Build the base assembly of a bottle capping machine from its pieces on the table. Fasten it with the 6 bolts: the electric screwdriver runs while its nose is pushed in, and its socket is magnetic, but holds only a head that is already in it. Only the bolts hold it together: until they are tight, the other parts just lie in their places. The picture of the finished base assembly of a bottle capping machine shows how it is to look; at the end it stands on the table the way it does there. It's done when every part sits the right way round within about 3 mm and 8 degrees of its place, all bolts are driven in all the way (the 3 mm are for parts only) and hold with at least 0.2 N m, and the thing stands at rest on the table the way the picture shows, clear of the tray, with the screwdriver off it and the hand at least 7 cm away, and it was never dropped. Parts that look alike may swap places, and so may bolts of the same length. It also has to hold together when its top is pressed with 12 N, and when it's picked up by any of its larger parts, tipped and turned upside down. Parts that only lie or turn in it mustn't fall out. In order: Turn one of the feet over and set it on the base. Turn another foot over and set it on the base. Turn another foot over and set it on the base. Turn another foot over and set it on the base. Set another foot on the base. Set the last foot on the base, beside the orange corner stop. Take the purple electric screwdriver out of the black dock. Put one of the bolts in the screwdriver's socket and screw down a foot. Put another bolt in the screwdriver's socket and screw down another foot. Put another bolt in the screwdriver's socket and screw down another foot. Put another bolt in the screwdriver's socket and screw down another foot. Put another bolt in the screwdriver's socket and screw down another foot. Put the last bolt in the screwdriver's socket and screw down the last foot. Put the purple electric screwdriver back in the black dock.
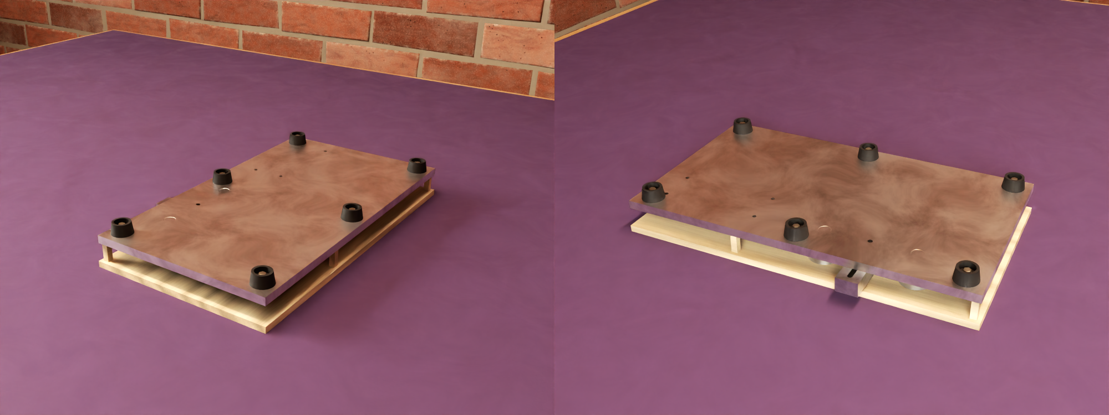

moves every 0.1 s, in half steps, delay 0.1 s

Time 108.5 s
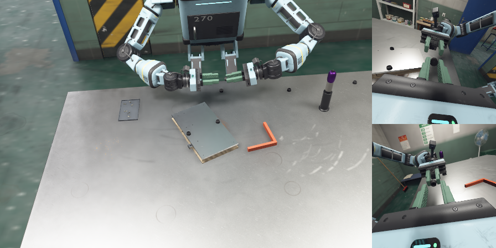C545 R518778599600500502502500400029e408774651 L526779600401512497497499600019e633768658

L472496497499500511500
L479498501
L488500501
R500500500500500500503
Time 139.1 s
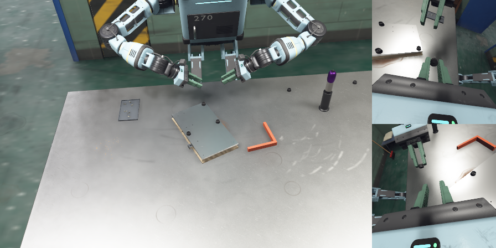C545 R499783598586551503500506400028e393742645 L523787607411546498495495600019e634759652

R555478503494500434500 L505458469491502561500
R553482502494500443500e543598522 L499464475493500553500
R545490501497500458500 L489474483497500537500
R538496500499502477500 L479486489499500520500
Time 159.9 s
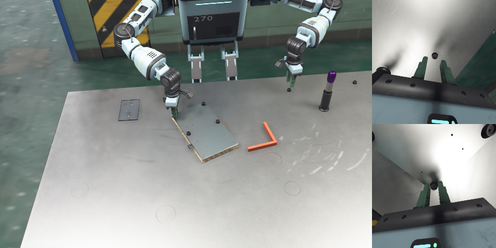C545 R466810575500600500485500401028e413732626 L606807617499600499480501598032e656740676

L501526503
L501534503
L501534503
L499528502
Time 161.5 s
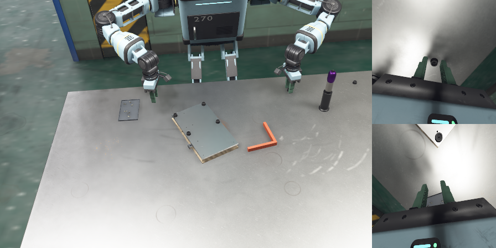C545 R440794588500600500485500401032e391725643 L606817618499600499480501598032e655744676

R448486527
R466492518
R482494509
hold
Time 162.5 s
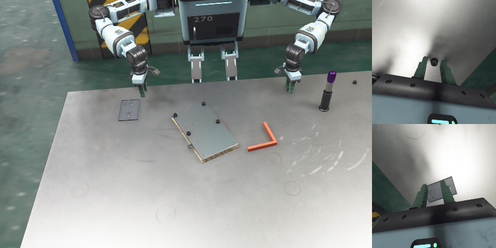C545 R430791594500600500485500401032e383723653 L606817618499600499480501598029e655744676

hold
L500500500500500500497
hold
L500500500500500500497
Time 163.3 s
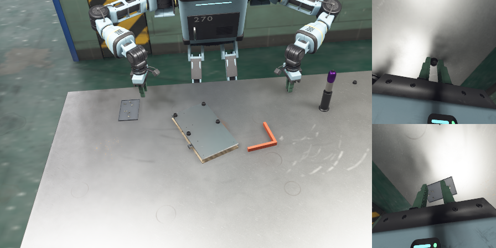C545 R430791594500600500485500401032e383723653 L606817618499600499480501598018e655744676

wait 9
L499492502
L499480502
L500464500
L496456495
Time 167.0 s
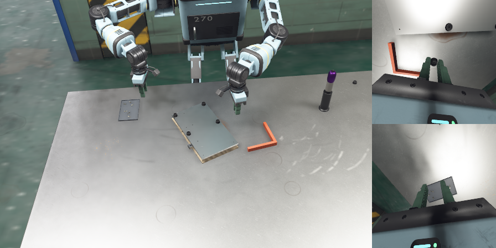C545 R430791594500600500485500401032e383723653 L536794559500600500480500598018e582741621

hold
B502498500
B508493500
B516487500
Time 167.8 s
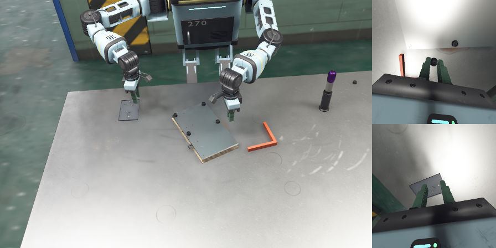C545 R420791581500600500485500401032e375723643 L527794547500600499480500598018e575741611

B541466501
B540467501
B539468501
B536471501
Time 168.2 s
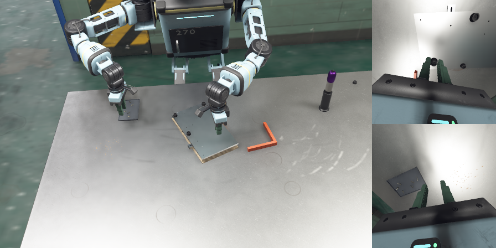C545 R406791563500600500485500401032e361723624 L512794528500600500480500598018e561741593

B531474501
B525479500
B518485500
B511492500
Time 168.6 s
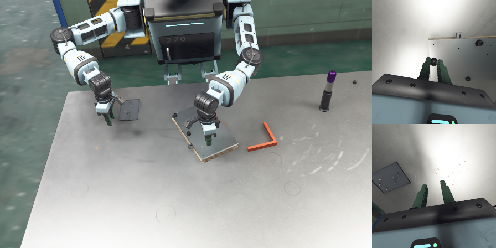C545 R396791549500600500486500401032e350723610 L502794515500600500480500598018e550741578

hold
hold
hold
hold
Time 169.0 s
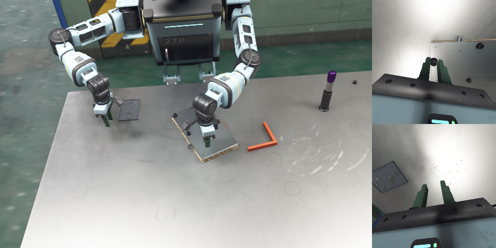C545 R395790548500600500486500401032e348723607 L502794513500600500480500598018e548741575

hold
hold
hold
hold
hold
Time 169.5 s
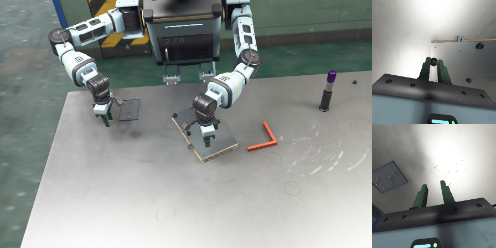C545 R395791548500600500486500401032e348723607 L501794513500600500480500598018e548741575

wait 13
L500502500
L497512501
L493524501
L492538498
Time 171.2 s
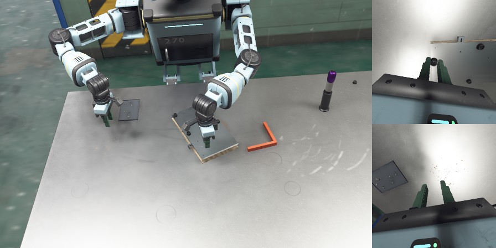C545 R395791548500600500486500401032e348723607 L501796513500600500480500598018e548741576

L492546498500502500500
L496542500
L498526499
L501512498
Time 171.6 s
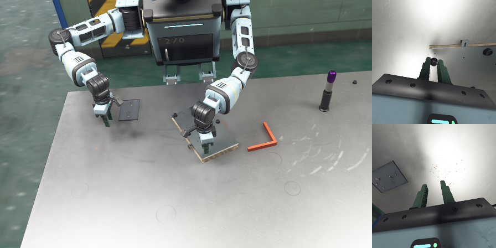C545 R395791548500600500486500401032e348723607 L500805513500600500481500598018e544745576

L500504500
hold
hold
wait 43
L496504500
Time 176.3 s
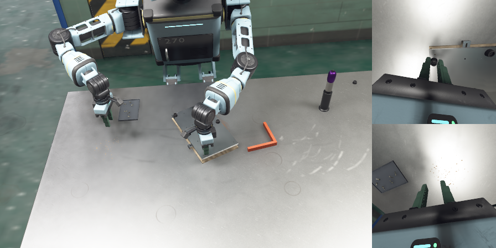C545 R395791548500600500486500401032e348723607 L500805513500600500481500598018e544746576

L492506498
L492506498
L492506498
L491508500
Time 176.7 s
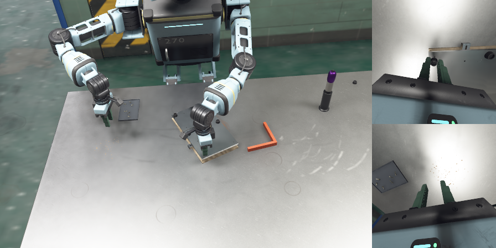C545 R395791548500600500486500401032e348723607 L498807513500600500481500598018e542746576

L492508498
L496508498
L497506501
L499508502
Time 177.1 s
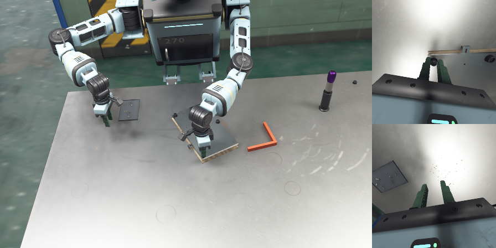C545 R395791548500600500486500401032e348723607 L497808512500600500481500598018e540746577

L500508500
L500508500
L500500500
hold
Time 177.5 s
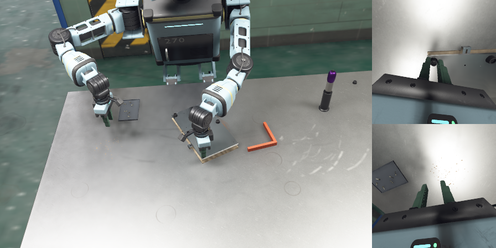C545 R395791548500600500486500401032e348723607 L497809513500600499481500598018e540747577

hold
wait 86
L500500500500500500514
hold
hold
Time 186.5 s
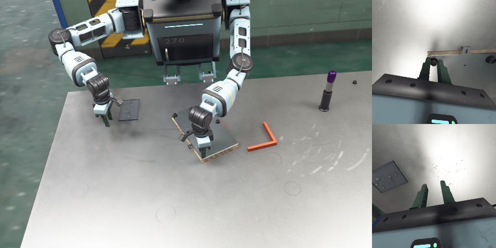C545 R395791548500600500486500401032e348723607 L497809513500600500481500598018e540747577

hold
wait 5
L500492500
L501480498
L508466502
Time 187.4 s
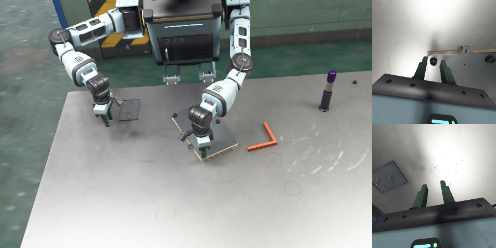C545 R395791548500600500486500401032e348723607 L497808513500600500481500598032e540746577

L518456509
L535456519
L554460531
L572466540
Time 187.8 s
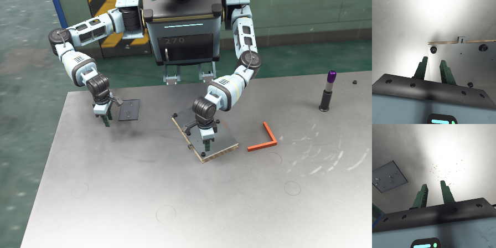C545 R395791548500600500486500401032e348723607 L502799516500600499481501598032e548744576

L581470544
L581472547
L581470547
L581470547
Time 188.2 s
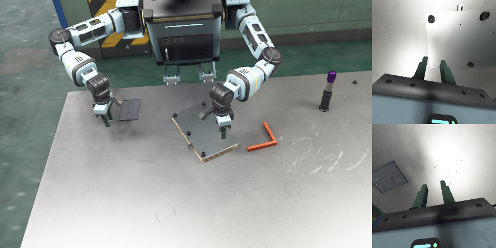C545 R395791548500600500486500401032e348723607 L518793524500600499481501598032e571744581

L584474546
L584474546
L581472547
L580472546
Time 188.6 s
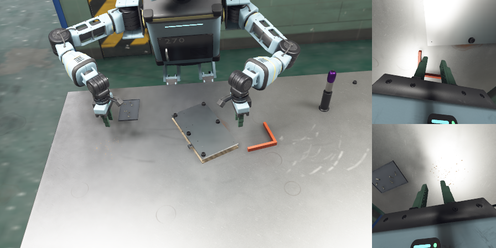C545 R395791548500600500486500401032e348723607 L538785536500600499481501598032e590742590

L581470544
L582470545
L585468544
L584468546
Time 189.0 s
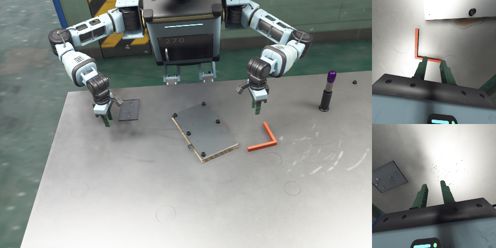C545 R395791548500600500486500401032e348723607 L556779546500600499481501598032e605739602

L584466546
L584468546
L581470544
L582470543
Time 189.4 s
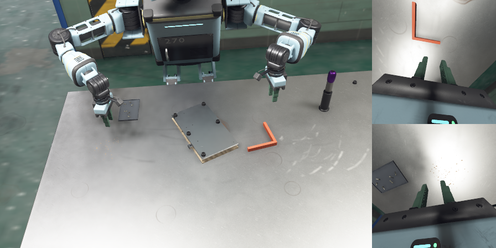C545 R395791548500600500486500401032e348723607 L573772555500600499481501598032e616734617

L582470543
L580472542
L579476543
L581474544
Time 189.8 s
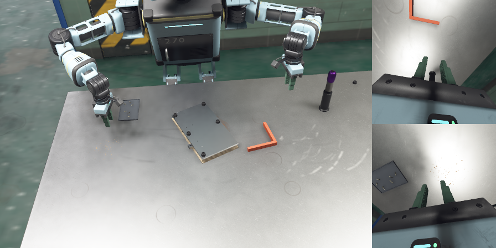C545 R395791548500600500486500401032e348723607 L593765566500600499481500598032e623728633

L581472544
L582470545
L582470545
L584476542
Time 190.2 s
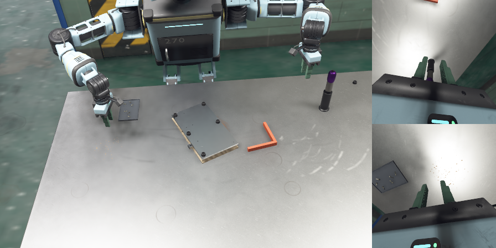C545 R395791548500600500486500401032e348723607 L609759574500600499481500598032e627723648

L585482536
L587490523
L590498513
L596500507
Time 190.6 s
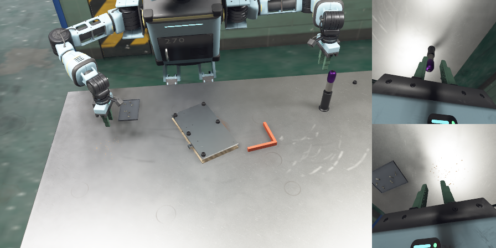C545 R395791548500600500486500401032e348723607 L631755582499600500481500598032e627719657

L597500504
L591506507
L582516511
L563534522
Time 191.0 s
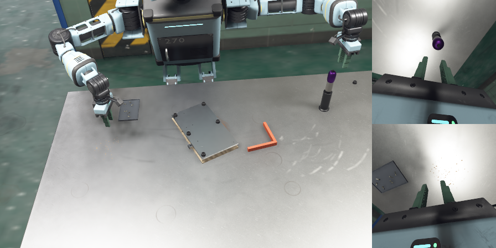C545 R395791548500600500486500401032e348723607 L651756584499600500481500598032e627720655

L541552535
L526566545e498490546
L517576550
L515580553
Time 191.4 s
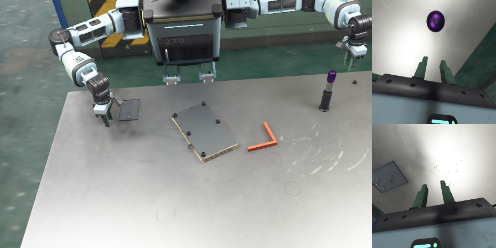C545 R395791547500600500486500401032e348723607 L660766591500600500481500598032e627719661

L516580556
L513582557e495492536
L512580554
L520576553
